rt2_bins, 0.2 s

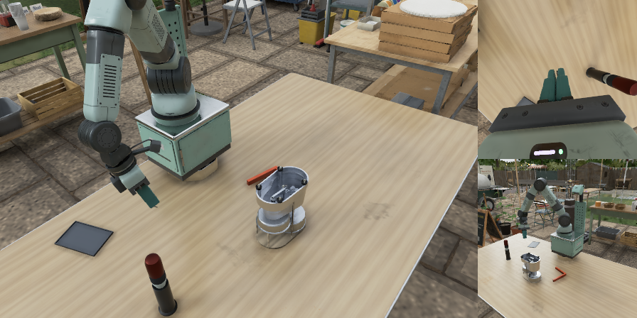R 237 -327 212, 22 23 -95, 94 -30 14, 6. Camera 862 -647 848, -54 57 -62, 75 66 -5

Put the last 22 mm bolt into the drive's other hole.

0 155 152 135 112 132 130 255
